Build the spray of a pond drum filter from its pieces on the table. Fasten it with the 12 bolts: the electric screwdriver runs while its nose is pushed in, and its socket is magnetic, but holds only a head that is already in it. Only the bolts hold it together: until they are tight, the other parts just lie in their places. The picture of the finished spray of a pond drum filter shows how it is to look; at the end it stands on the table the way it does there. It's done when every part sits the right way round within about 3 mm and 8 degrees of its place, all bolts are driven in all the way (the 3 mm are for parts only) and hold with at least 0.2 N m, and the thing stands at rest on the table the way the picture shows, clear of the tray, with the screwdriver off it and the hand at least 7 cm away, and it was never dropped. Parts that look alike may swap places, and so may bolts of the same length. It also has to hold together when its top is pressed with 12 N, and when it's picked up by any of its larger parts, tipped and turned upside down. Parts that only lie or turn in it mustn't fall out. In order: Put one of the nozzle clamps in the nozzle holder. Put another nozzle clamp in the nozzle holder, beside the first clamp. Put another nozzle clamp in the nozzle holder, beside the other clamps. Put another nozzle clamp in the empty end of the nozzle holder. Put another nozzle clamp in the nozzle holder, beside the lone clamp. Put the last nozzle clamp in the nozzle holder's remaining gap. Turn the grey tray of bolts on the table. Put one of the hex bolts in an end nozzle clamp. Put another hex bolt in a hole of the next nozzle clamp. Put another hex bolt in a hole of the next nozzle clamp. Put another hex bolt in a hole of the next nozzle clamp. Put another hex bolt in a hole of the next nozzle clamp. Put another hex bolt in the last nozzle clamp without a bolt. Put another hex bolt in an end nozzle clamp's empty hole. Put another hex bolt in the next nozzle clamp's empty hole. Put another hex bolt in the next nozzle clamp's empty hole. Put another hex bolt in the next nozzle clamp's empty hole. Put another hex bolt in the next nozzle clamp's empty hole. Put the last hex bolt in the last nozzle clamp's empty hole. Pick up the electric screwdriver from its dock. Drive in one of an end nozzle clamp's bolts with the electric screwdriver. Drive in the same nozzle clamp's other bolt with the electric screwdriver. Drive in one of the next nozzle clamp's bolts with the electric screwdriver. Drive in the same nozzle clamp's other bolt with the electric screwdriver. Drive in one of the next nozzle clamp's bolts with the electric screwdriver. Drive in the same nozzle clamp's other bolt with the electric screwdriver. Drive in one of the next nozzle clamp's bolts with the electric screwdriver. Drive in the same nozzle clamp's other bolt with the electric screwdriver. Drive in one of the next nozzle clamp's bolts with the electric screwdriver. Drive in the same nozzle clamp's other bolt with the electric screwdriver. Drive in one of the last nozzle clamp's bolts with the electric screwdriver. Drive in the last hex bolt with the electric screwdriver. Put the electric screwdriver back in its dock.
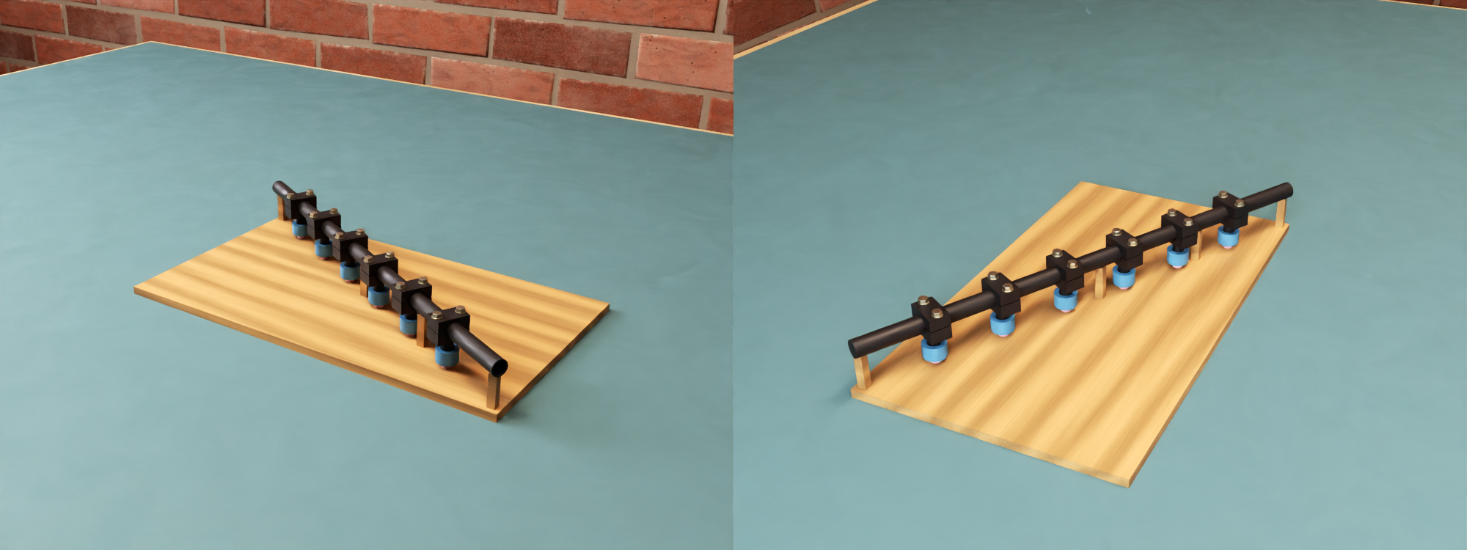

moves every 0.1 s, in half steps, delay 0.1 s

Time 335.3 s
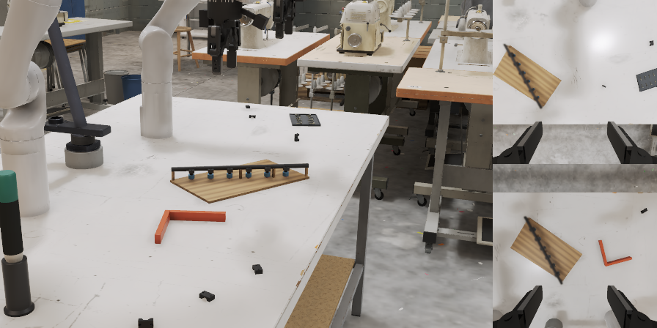C518 R486568614500600500468500405085e415474583 L524560703500600500533500594085e487485772

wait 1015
L501502502
R502502495500504500500 L500506506499502498500
R504506488500510500460 L503514514499504496460
R506510481500516500460 L507526519497506492460
R505512473500522500460 L509538526496510489460
R506518462500530500474 L515552537493512487479
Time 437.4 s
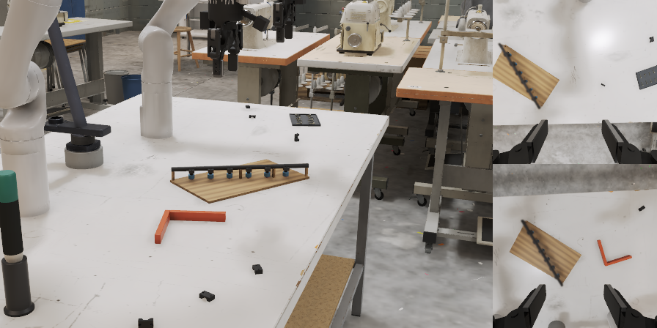C518 R487569612500600500462500408067e415474582 L524563705503600499535499594063e485485775

R505522456500534500500 L520562544492514484500
R505524456500536500500 L521572546492516484500
R507522453500538500500 L515574543492516484500
R508524450500538500500 L514576544490516484500
R510524450500538500500 L511574543489516483500
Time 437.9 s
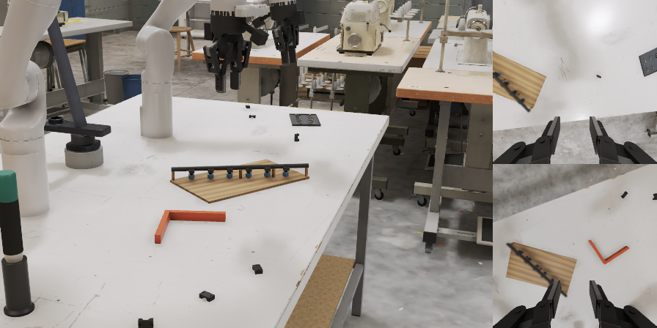C518 R488574601500600500436500423042e415475581 L529579716515599493547499588042e481487790

R508524452500538500500 L511574543490514484500
R508524452499538498500 L511574543490514484500
R508526457500536500500 L511580543489514487500
R508528457500536500500 L511582543489514487500
R507528455500538500500 L508580542489514487500e496554567
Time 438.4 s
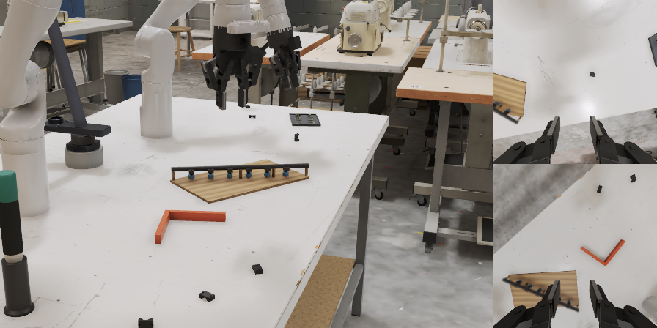C518 R490581589500600500414500449042e417476578 L532599727526595482558500581042e478496807

R508528452499538498500 L506578540491514486500
R508528452499538498500 L507578538491512486500
R508528452500538500500 L510576533490510489500e504568560
R509528454500536500500 L510572528490510491500
R511528454500536500500 L508566523494508494500
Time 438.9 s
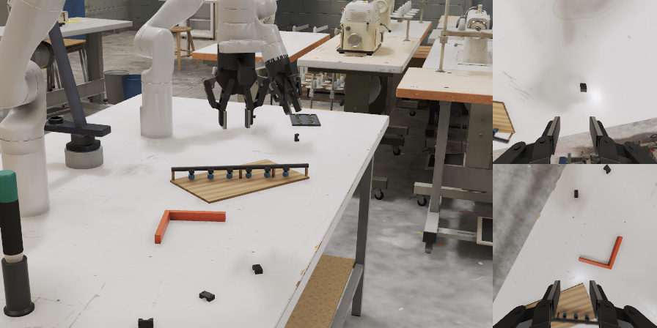C518 R492588577500600500402500482042e420478575 L535620736533589470568500574042e479511823

R512528455499538498500 L508552516496506495500
R512530455500538500500 L505538515499502496500
R511532454500538500500 L503524509
R508532452500538500500 L501514504
R507534455499538498500 L501506502500500500500
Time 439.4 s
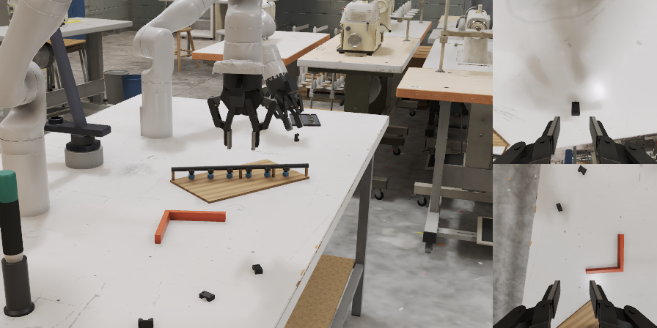C518 R496596565500600500401500516042e426481572 L536632740535587465571500570042e481524831

R508534457499536498500
R505536454500536500500
R507534453499538498500
R505536456499538498500
R507538455500538500500
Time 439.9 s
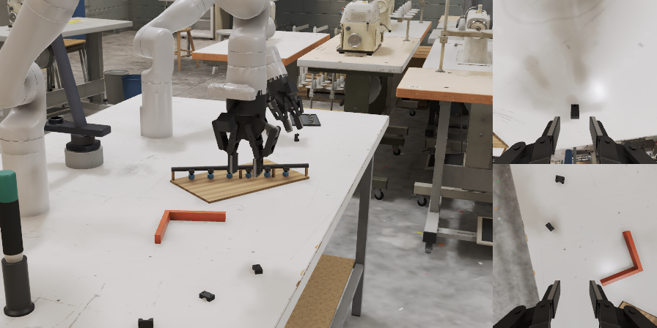C518 R497605553500600500412500548042e431485568 L536633741535587465571500570042e481524831

R507540455500536500500
R508538452500536500500
R507536453500538500500
R507536453500538500500
R507538455499538498500
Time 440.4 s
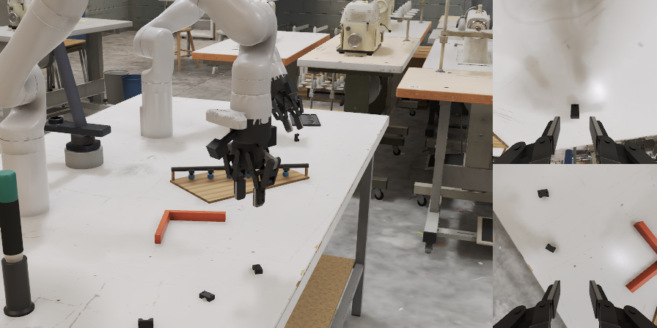C518 R499615541500600500434500575042e438492563 L536633740535587465571500570042e481524831

R510540456499538498500
R511538454497536499500
R512540455498534501500
R512544462500532500500
R509544467500526500500
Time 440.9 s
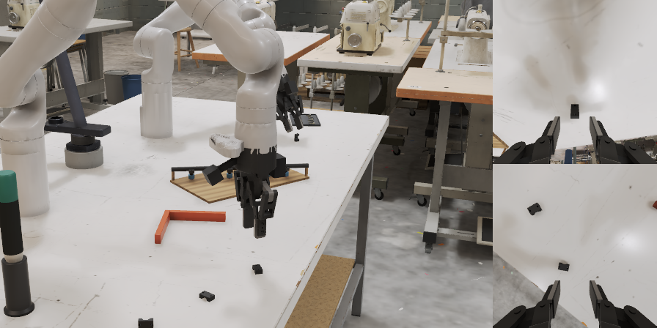C518 R502625529500600500462501592042e444499558 L536633741535587465571500570042e481524831

R506536476499518498500
R505526485499512498500
R499518492
hold
R498502501
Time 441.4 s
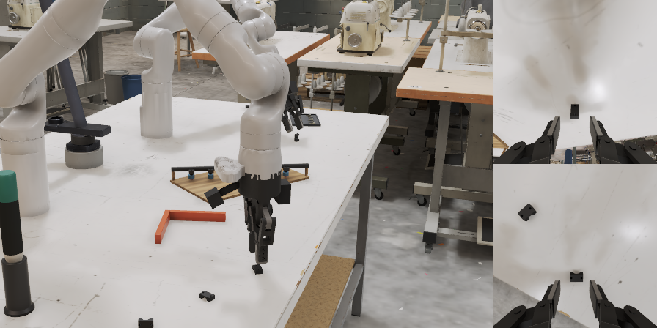C518 R503634523500600500477500597042e449506555 L536633741535587465571500570042e481524831

hold
R500500500
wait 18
R501504502
R501510502
R499516504
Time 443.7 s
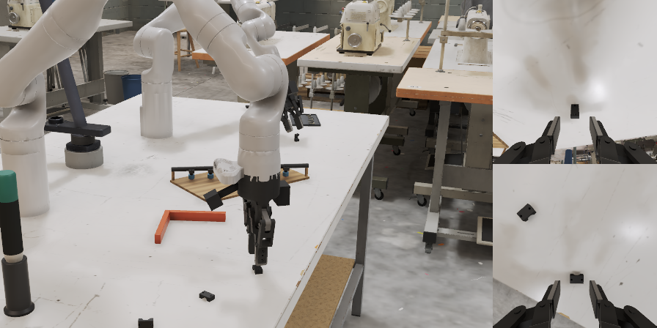C518 R503634523501600500477501597042e449506555 L536633741535587465571500570042e481524831

R499520504
R501518502
R501516502
R500510500
R501506502
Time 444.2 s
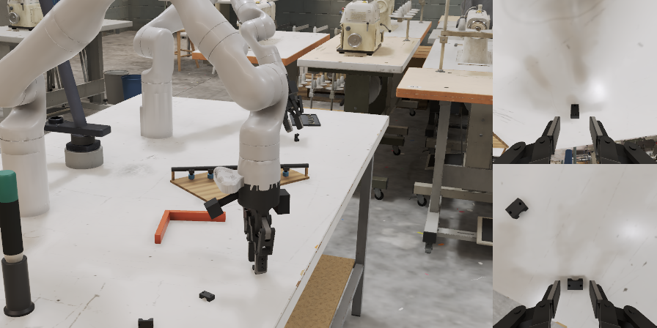C518 R503638524501600500477500597042e450508554 L536633741535587465571500570042e481524831

hold
R500500500500500500470
hold
hold
hold
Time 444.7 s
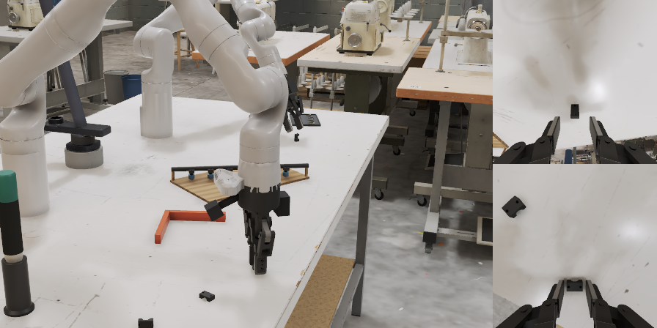C518 R503639524501600500477500597022e451508554 L536633741535587465571500570042e481524831

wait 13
R500498500
R500494500
R501486502
R500478506
R498474518500502500500
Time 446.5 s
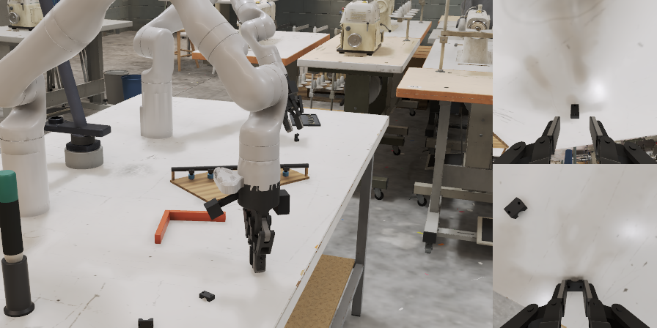C518 R503638524501600500477500597022e450508554 L536633741535587465571500570042e481524831

R495470534
R493470551
R491470569
R490476584501502502500
R489478593
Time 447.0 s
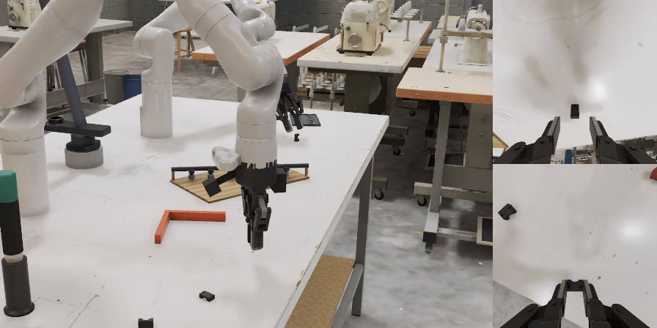C518 R501631534501600500478500597022e447500562 L536633741535587465571500570042e481524831

R490478597500502500500
R488480602500502500500e486466569
R486482605
R489484606500502500500
R492486607500504500500
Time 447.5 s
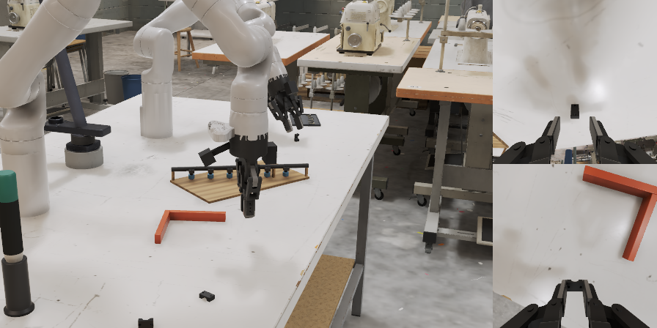C518 R498625560500600500480500598022e443492578 L536633740535587465571500570042e481524831

R488488610
R485488607501502502500
R486488603500502500500
R485492601500502500500
R489492600500502500500
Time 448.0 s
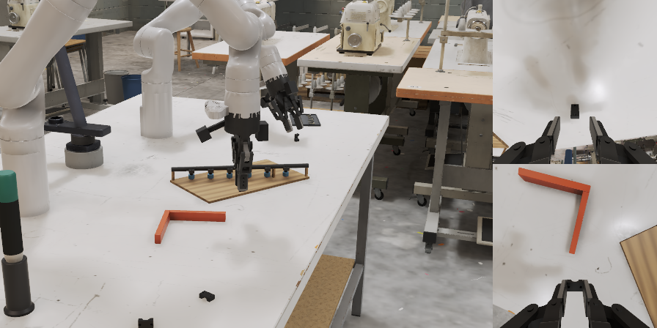C518 R495622588500600500482500598022e439487594 L536633740535587465571500570042e481524831

R490494597
R491496601500502500500
R492498603500504500500
R491500605
R488504604500502500500
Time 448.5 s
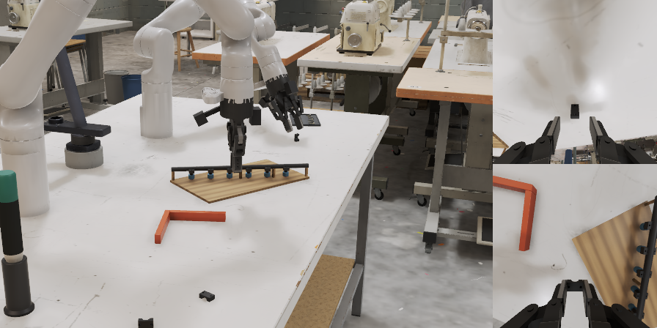C518 R493621614501600500485501599022e436486607 L536633740535587465571500570042e481524831

R486508603500502500500
R489510595502502499500
R492514584502502499500
R494516566
R494520549
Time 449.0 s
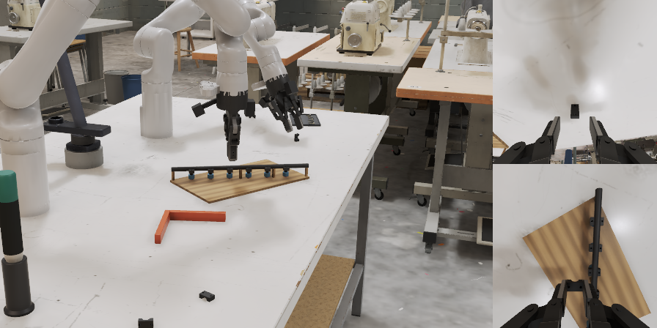C518 R490623639501600500487500599022e436488621 L536633740535587465571500570042e481524831

R499518528500502500500
R500514513
R499510503
R500504500
hold
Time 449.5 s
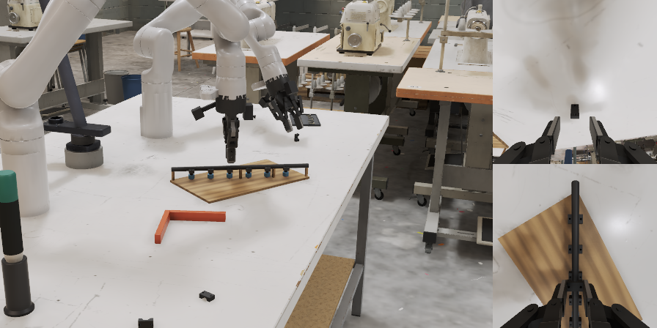C518 R489627647500600500488500599022e437491626 L536633741535587465571500570042e481524831

hold
hold
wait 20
R500502500
R500506500
R498510501
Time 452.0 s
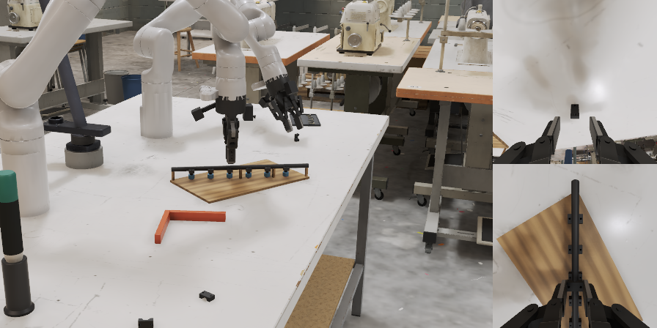C518 R489627646500600500488500599022e438491626 L536633741535587465571500570042e481524831

R496512501
R499512503
R499510503
R501506502
R500504500
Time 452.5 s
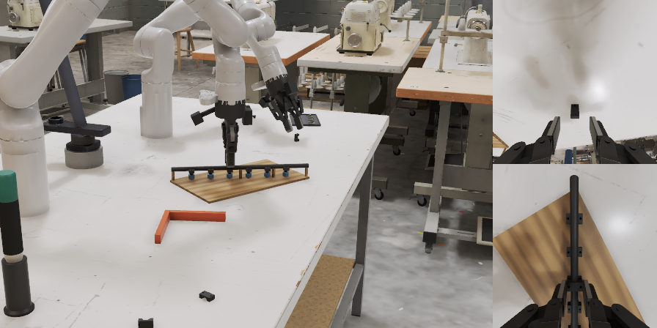C518 R489630647500600500488500599022e439492627 L536633740535587465571500570042e481524831

hold
hold
hold
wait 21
R499500503500500500515
R499500503500500500511
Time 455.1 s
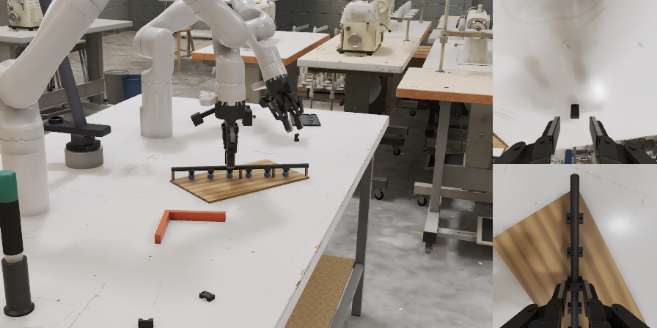C518 R489630647500600500488500599022e439492627 L536633741535587465571500570042e481524831

hold
R500500500
hold
hold
hold
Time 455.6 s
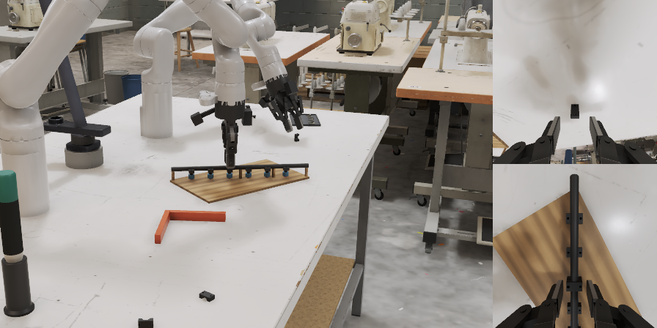C518 R489630647500600500488500599034e439492627 L536633741535587465571500570042e481524831

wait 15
R500498500
R500494500
R501486497
R501478491500498500500
R499474479
R498474465500494500500
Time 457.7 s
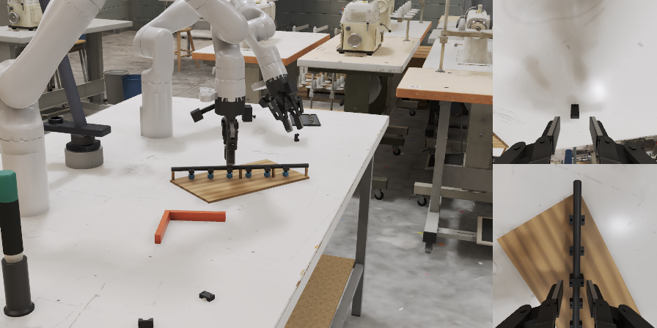C518 R489627646501600500487500599034e438491626 L536633740535587465571500570042e481524831

R498478446500492500509
R497484427500490500500
R499488413500488500500e493482451
R496494406501486502500
R495494404500486500500
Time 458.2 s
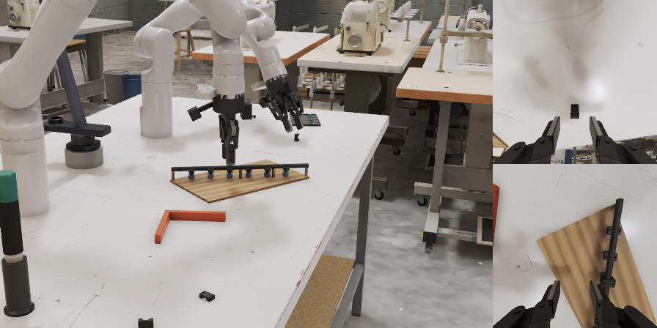C518 R488622628501600500478501598042e435486616 L536633741535587465571500570042e481524831

R493496403500486500500
R494494405500484500500
R493496403501486502500
R494496405500486500500
R495496402500486500500
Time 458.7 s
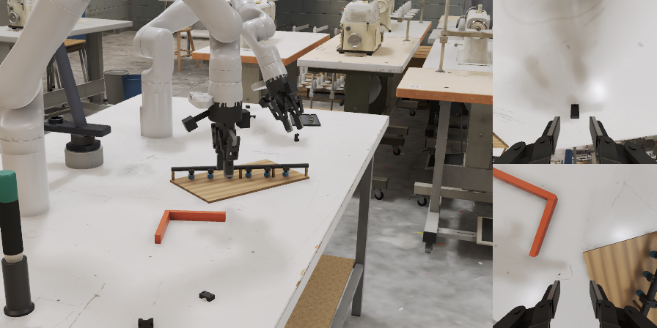C518 R486621603500600500466500594043e434483601 L536633740535587465571500570042e481524831

R493498403500486500500
R494502405500486500500
R494504405500486500500
R494506405500486500500
R492506405500484500500
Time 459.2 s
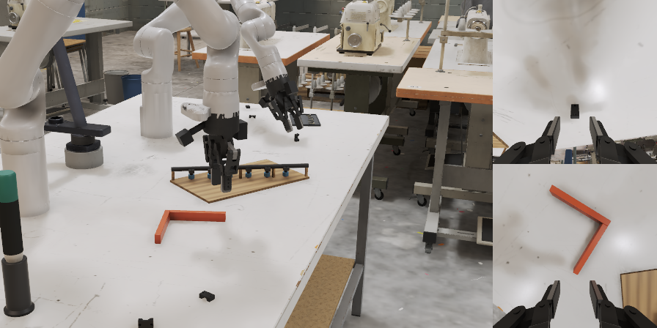C518 R485621578501600500453500589043e432483586 L536633740535587465571500570042e481524831

R493504403500484500500
R494504400500486500500
R498506401500486500500
R497508403498486501500e504516452
R499504403498486501500
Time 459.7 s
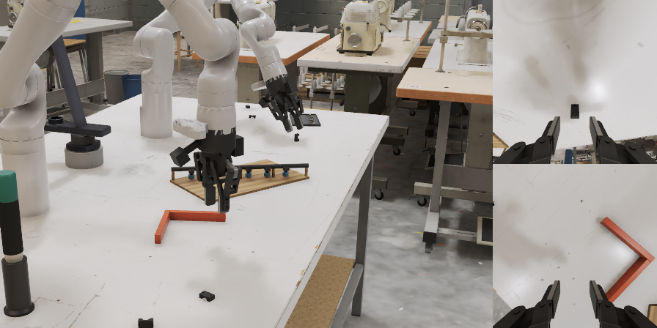C518 R483623553500600500441500581043e432485571 L536633741535587465571500570042e481524831

R499506403500486500500
R496510400500486500500
R495514402500486500500
R494518405500486500500
R493520403500486500500
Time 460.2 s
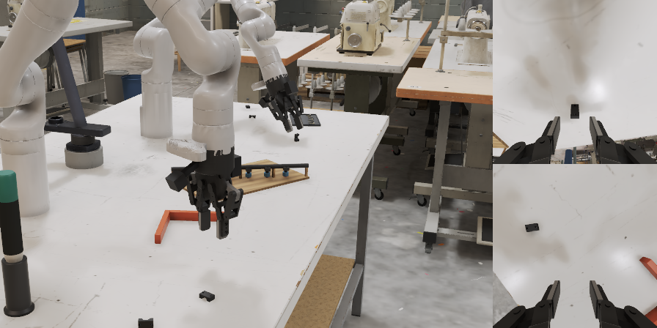C518 R483625527500600500431500573042e432491556 L536633741535587465571500570042e481524831

R497518401500486500500
R499518407500486500500
R499522420499488498500
R499524437499492498500
R499520456500494500500
